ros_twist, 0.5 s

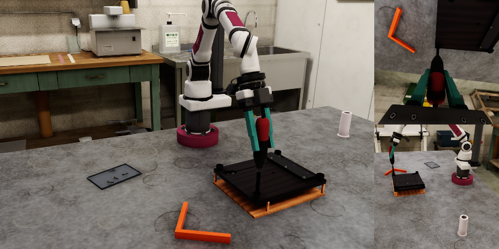R 543 -72 207, 38 3 -93, -6 100 1, 34. Camera 1182 -538 537, -87 36 -34, 38 92 0

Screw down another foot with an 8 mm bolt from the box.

twist: {linear: {x: 0.000, y: 0.000, z: -0.007}, angular: {x: 0.00, y: 0.00, z: 0.00}}
gripper: {position: 0.000}
